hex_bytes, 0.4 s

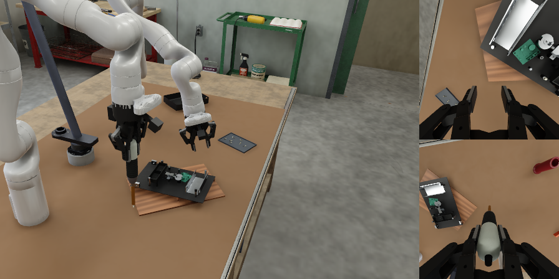R -178 518 799, 1 100 0, -45 0 -89, 31. L 6 696 1135, 19 98 11, -95 21 -22, 45. Camera 829, 3 51 86, 100 -6 0

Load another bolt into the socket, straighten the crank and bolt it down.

8018097FE800800800C209F4A7473283E72C1D07A7
